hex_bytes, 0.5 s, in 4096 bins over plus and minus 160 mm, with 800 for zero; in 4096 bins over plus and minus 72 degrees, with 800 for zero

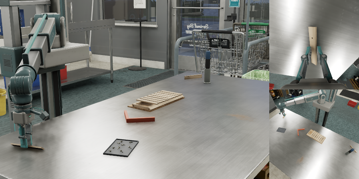R -424 552 1352, 0 100 0, -31 0 -95, 17. Base. Camera 578, 0 25 97, 100 1 0

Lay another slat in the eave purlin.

80280180D800800800902800800800
